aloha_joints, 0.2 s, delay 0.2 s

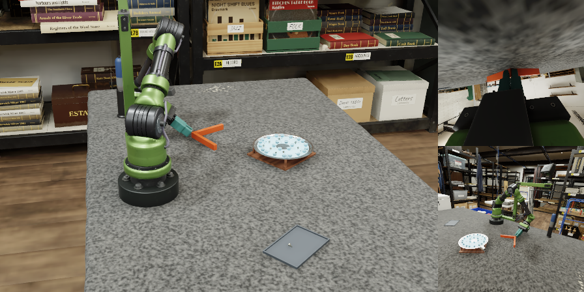R joints -64 50 32 108 -104 99 -51, 166 352 783, 75 -24 -61, 31 95 0, 6. Camera -90 -1337 1534, 19 88 -43, 98 -21 1
[-1.111, 0.869, 0.566, 1.891, -1.814, 1.720, -0.888, 0.07]

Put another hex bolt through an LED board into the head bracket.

[-0.910, 0.728, 0.691, 1.920, -1.723, 1.694, -1.005, 0.06]
